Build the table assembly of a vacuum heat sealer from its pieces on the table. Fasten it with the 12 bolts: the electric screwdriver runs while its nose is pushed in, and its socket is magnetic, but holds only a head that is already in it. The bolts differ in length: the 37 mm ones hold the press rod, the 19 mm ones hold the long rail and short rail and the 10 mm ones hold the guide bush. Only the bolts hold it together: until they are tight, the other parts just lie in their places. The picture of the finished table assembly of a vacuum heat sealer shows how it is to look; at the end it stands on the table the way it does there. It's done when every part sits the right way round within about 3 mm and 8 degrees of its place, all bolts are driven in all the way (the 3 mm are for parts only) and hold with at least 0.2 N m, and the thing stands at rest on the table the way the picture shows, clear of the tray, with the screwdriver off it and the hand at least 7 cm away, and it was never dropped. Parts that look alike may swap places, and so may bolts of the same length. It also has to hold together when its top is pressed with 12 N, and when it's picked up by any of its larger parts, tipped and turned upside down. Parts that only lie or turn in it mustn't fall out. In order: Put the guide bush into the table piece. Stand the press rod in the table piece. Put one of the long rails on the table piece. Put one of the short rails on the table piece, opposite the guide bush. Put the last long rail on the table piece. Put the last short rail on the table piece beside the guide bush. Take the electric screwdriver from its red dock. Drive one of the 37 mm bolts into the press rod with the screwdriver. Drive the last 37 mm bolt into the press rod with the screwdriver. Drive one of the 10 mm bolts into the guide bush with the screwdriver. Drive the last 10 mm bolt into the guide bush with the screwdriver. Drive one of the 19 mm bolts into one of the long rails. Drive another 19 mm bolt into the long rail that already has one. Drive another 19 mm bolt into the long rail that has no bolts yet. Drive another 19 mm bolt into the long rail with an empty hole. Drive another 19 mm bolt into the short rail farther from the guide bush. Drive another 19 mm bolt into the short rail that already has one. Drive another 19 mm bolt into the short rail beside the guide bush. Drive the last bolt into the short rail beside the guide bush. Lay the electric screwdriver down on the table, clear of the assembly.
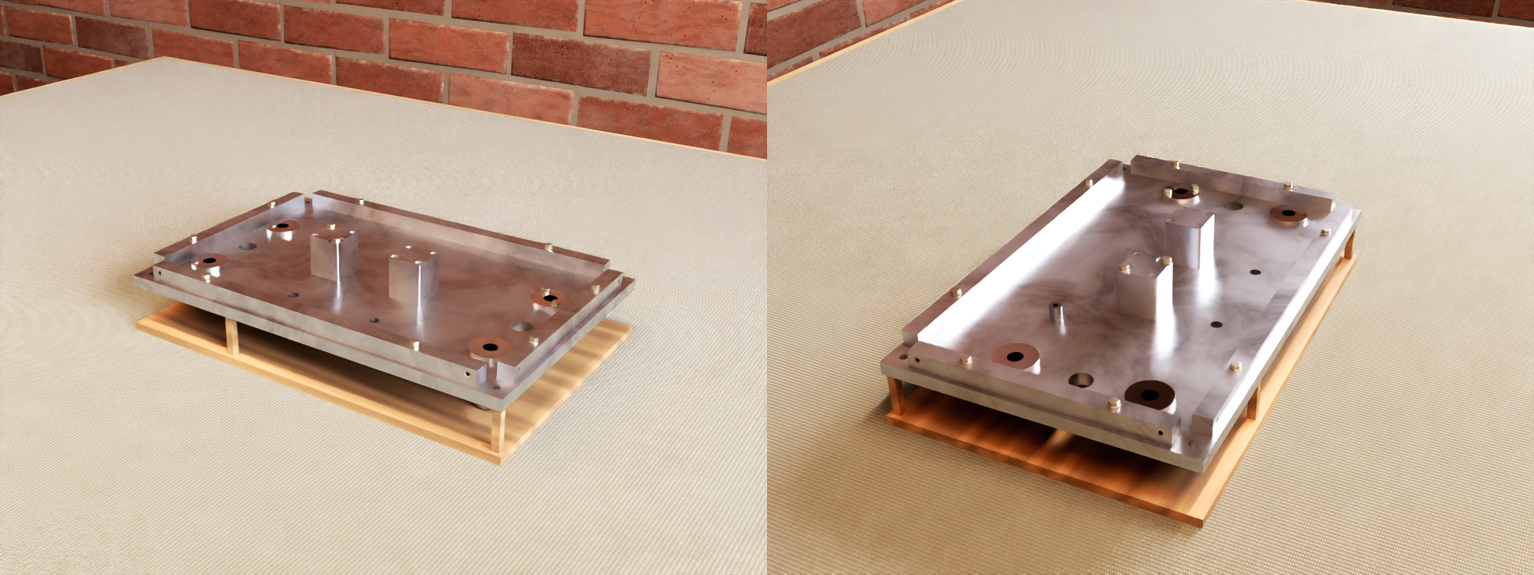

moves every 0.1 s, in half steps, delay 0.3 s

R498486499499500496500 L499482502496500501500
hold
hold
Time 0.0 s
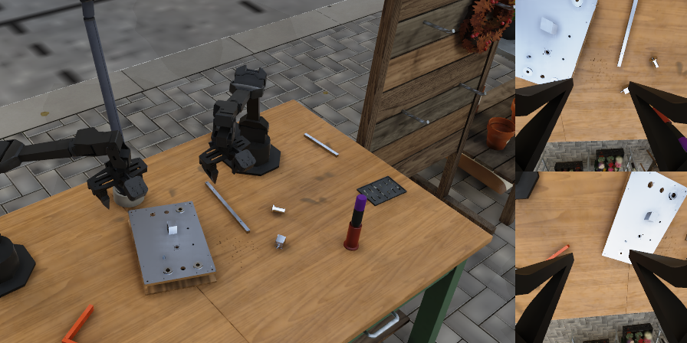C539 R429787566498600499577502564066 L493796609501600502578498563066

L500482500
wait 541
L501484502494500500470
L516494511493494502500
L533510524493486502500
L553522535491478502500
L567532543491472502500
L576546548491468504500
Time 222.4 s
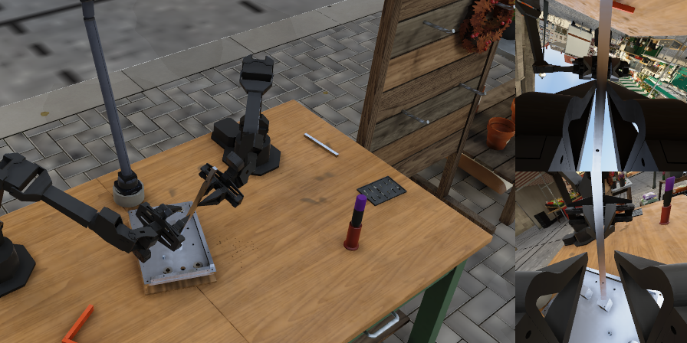C539 R468808585549533581578524442032 L477801587440503420577528443011

R522482525 L495472496
R515478512500502492468
hold
hold
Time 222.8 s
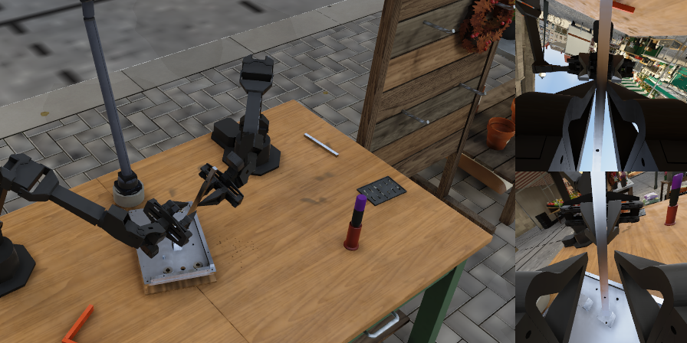C539 R472810592549531581579524443032 L477801587439503420577528443011

R505476504502500494500
hold
hold
hold
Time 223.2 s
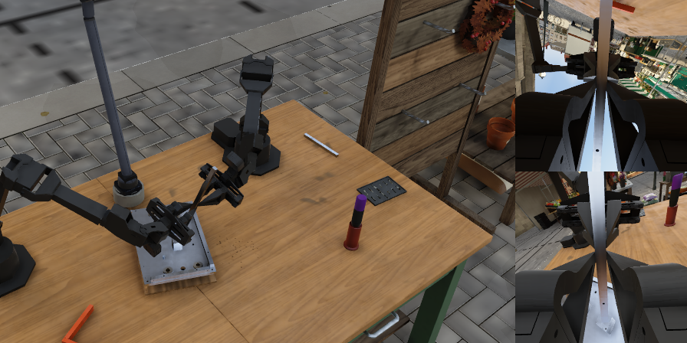C539 R473811593550531581579523443011 L477801587439503420577528443011

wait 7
L495472496493502502521
hold
hold
hold
hold
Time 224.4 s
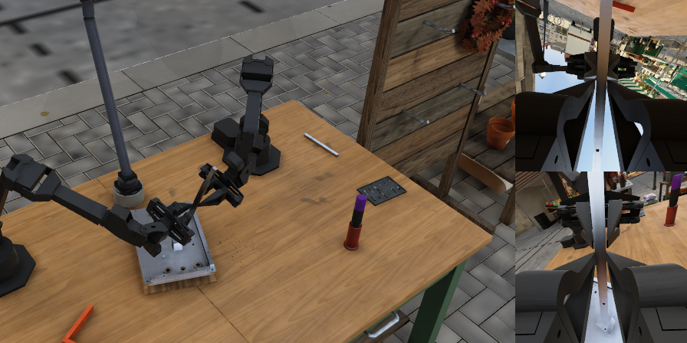C539 R473811593550531581579523443011 L477801587439503421577528442023

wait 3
L503476505
L517476521
L531478538496500501500
L546474546
L544468543
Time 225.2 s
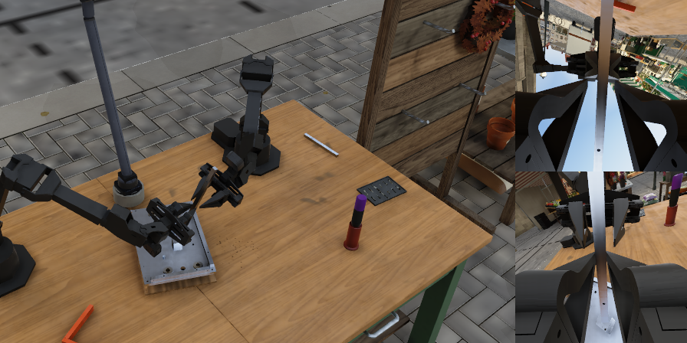C539 R473811593550531581579523443011 L477801587439503421576528442032

L532468534493498502500
L520470526
hold
hold
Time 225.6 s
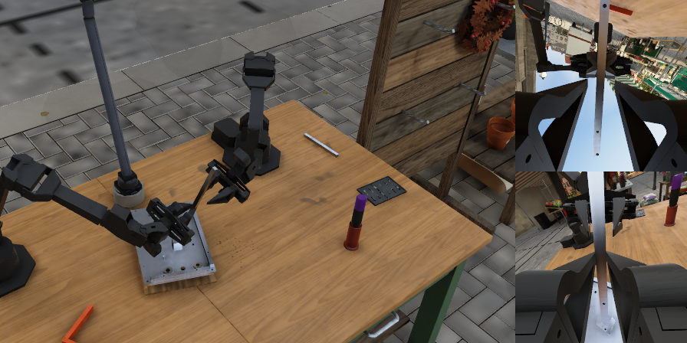C539 R473811593550531581579523443011 L482802593439504421577528442032

hold
hold
L503472503
hold
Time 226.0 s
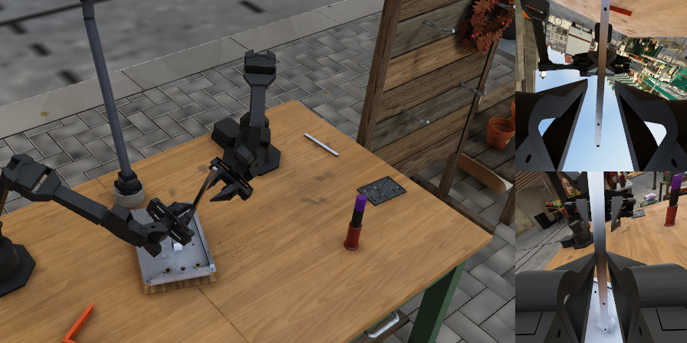C539 R473811593550531581579523443011 L484802595439504421577528442032

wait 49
R499476504494498492500 L518478511497496497500
R489480501484496489500 L541486524500492492500
R479484501472494488500 L569494536504486485500
R469482500464490486500 L592500544508482479500
R463476498461488485500 L605504549511478476500
R462480496456486486500 L611508555514476473500
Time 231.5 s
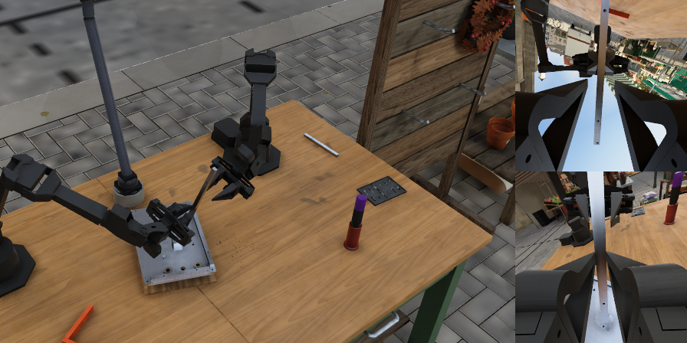C539 R473812593549535580579521442011 L486802597441506420578527444032

R462486494454484485500 L616512563516476471500
R462490494452484487500 L616516569516474471500
R462492494454482487500 L617518573518474472500
R460492493453480489500 L612518576520474472500
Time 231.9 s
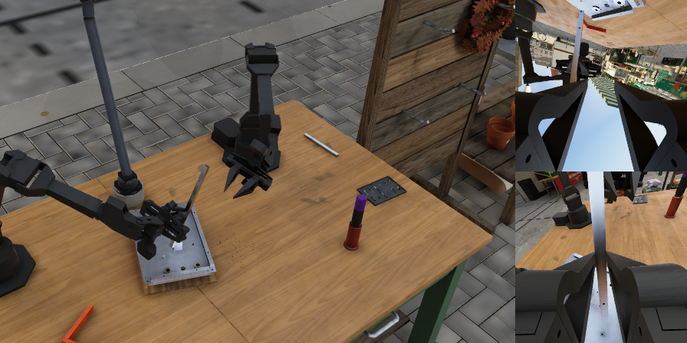C539 R468815591545549574583507445011 L502806605451521415587521455032

R460492493455478490500 L606518581522474473500
R463492492455478492500 L603520584522474473500
R463492492455478492500 L598522587524472473500
R464490494455476492500 L595524590525472476500
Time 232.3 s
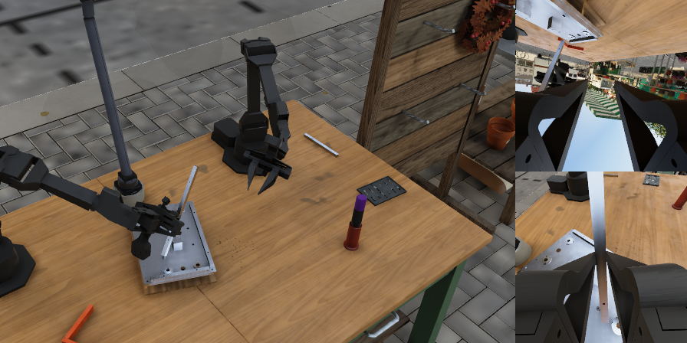C539 R462819590540566564588492453011 L520811616467537413595513470032

R464490494456476494500 L593524592527472476500
R466492495457474497500 L593526594529472479500
R465494492459472497500 L590526597530470481500
R465494492459472499500 L586526602531470484500
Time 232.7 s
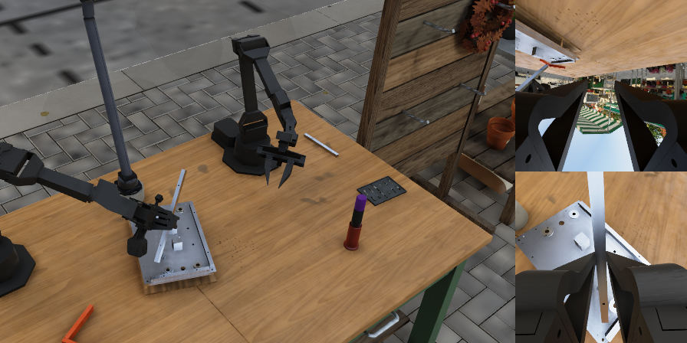C539 R456823588533580551593482468011 L535815630485553416599504485032

R465494492459470499500 L579524607531470486500
R464494494461470500500 L573524611533468486500
R466498495462468502500 L567522610534468491500
R469504493462468504500 L564522609535466493500
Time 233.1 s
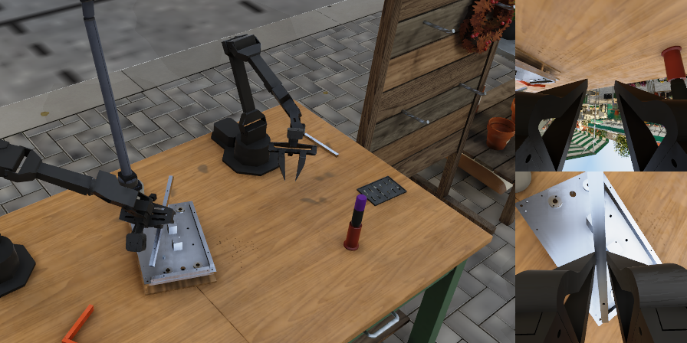C539 R450827586524590536597480487011 L548821645503567426600497501032

R471510494463466506500 L563522604534466497500
R470514496462466508500 L563520604534464499500
R469520498466466511500 L561520602532464503500
R469526498467468514500 L558518599532464505500
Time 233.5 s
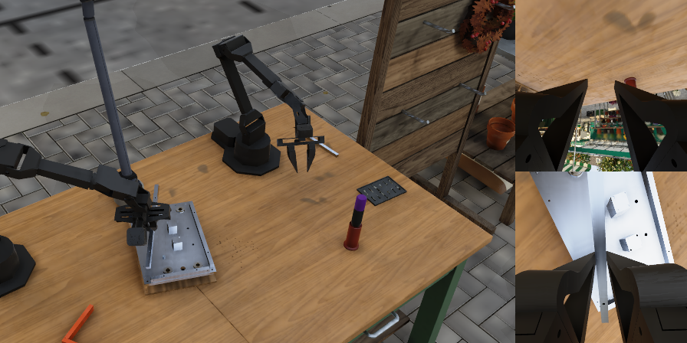C539 R445830585515597519598483507011 L559825662517579441598492518032

R473532499472470513500 L558518597529464508500
R478536498475474510500 L557522596528464510500
R484536500481480507500 L554524598528464512500
R489532501486484505500 L548526598527462516500
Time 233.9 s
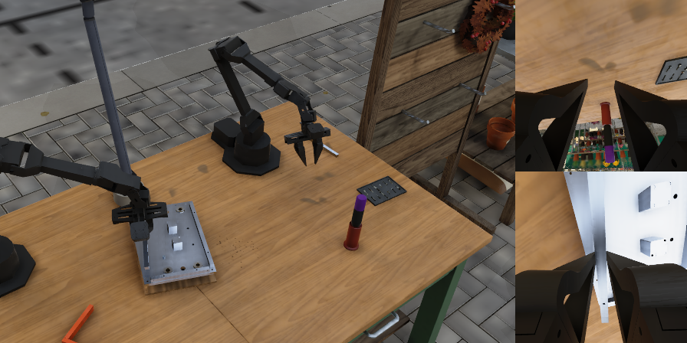C539 R440835584506600503596493526011 L567830678524589461593490535032

R495524503 L540528596526464518500
R499516504 L535530592524464519500
L532528588519468520500
R503500503 L529522583518470519500
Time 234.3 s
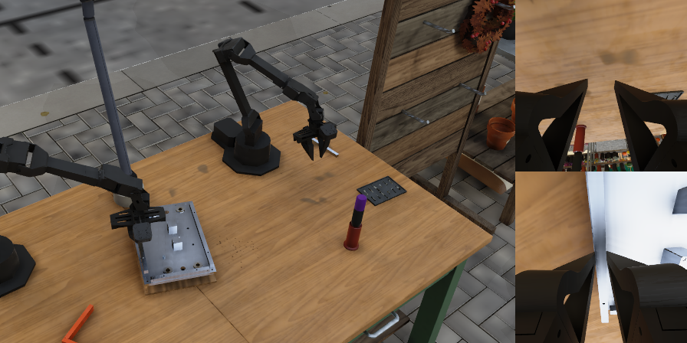C539 R437841584501600493593502536011 L573836693521596480586491551032

L527516574514476516500
L523508560511480513500
L519504545506486508500
L516498531503488505500
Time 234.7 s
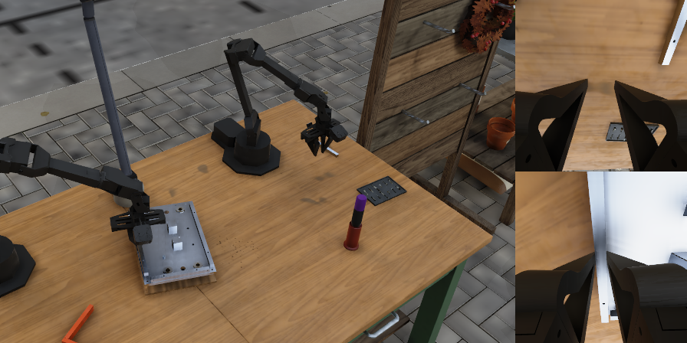C539 R437843584500600492593502537011 L577842707511599494577495564032

L513496520
hold
hold
hold
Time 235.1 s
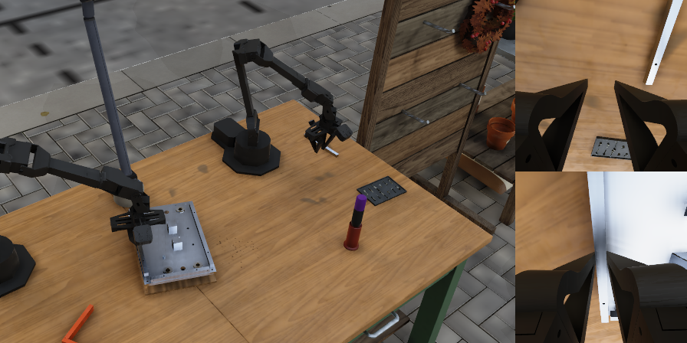C539 R437843584500600492593503537011 L578844714505600498572498569032

L512490503501500496500
hold
hold
L512490501
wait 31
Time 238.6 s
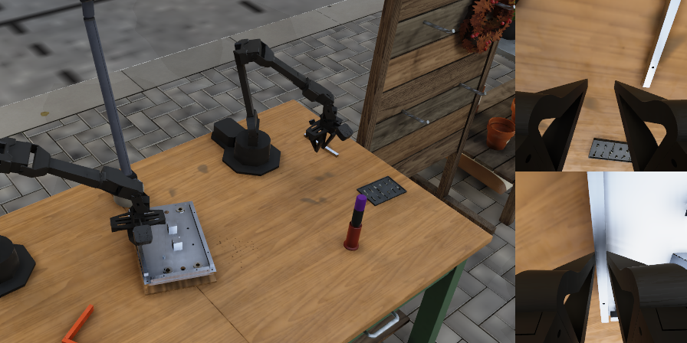C539 R436844584500600492593503537011 L578844715504600499571498570032

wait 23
R505492504 L519492505
R506494502 L540494519501496496500
R506498502 L565498534
R504502501 L588502549502496494500
R504504501 L600506559
R504502501 L604506566502500494500
R504502501 L604504568
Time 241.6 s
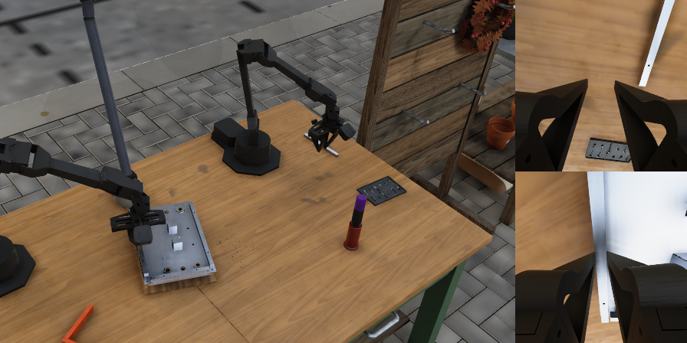C539 R437844584500600492593502537011 L581844716504600499571498571032

R502500501 L597504562502502494500
R502500501500500500500 L587502553501502496500
L571500542
L556496532501502496500
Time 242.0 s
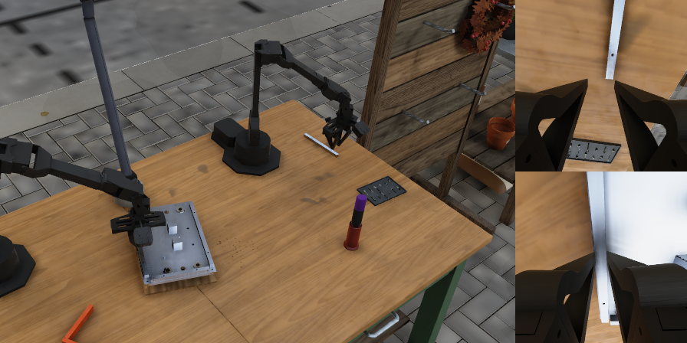C539 R437845584501600492593502537011 L595847725504600500571497571032

L541494524501502496500
L529490516
hold
L516488509
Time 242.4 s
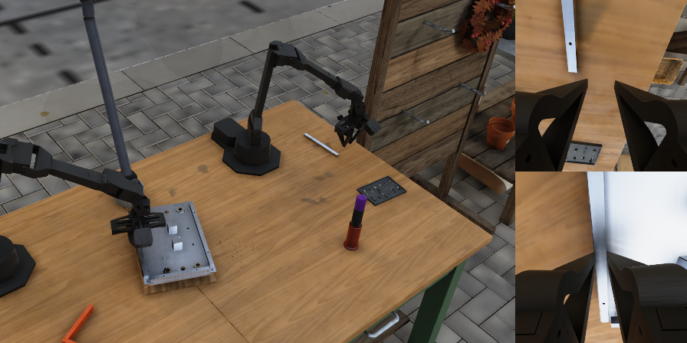C539 R436846584500600492593503537011 L606849732504600500571497570032

hold
hold
hold
hold
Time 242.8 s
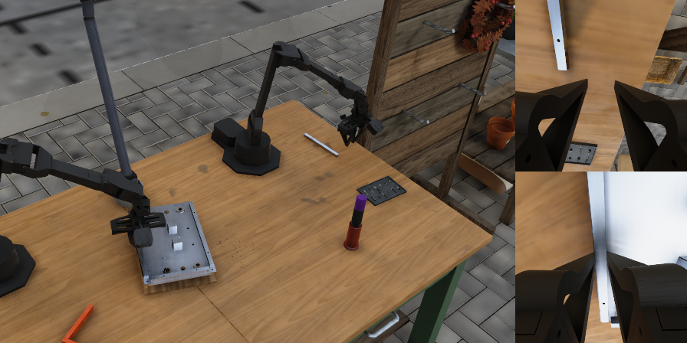C539 R436846584500600492593503537011 L608849733504600500572497570032

hold
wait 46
R504492501499500498515 L496488507
R504492501499498498512 L471484515501502496500
L440484521
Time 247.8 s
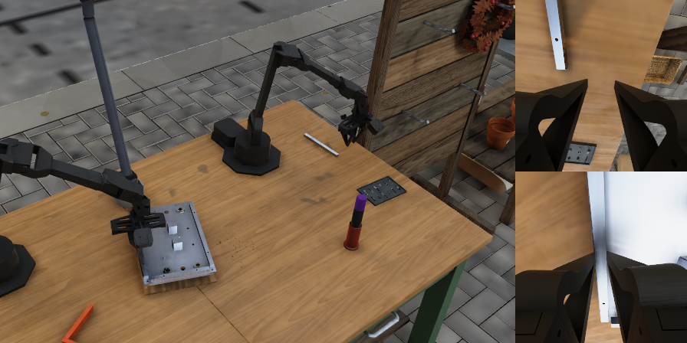C539 R436846584500600492593503537011 L608849733504600500572497570032

L418482527502502494500
R505482505501500496500 L409484529
R507462506502500494500 L412486526
R509444506502500492500 L421486524504498495500
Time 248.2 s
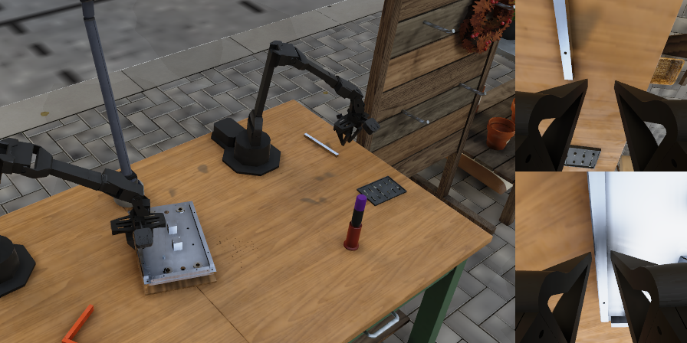C539 R436846584500600492593503537023 L603849735504600500573498569032

R515428506503500488500 L436486522
R521422508 L451486520503498497500
R519434507 L467486516
L480486513
